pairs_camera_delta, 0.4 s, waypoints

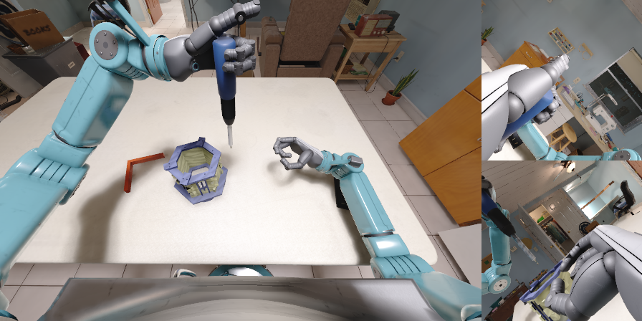R 101 -7 453, -89 35 -28, -44 -84 33, 5, tips 18 32 106, 18 62 108, 7 43 74. L 9 -127 221, 67 60 -45, -75 51 -42, 0, tips 66 -95 79, 22 -46 81, 5 -44 79. Base. Head 0 55. Camera 524, 0 -57 -82

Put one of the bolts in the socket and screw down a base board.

R: position x=+85 y=+14 z=-8 rotation rx=+21.5 ry=-4.9 rz=-19.8 grip=+1 thumb thumb_x=-1 thumb_y=-1 thumb_z=+0 index index_x=+0 index_y=+0 index_z=+0 middle middle_x=+0 middle_y=+0 middle_z=+0 | L: position x=-89 y=-5 z=+18 rotation rx=+0.0 ry=+0.8 rz=+0.9 thumb thumb_x=-1 thumb_y=-1 thumb_z=+0 index index_x=+0 index_y=-1 index_z=-4 middle middle_x=+0 middle_y=-1 middle_z=-5
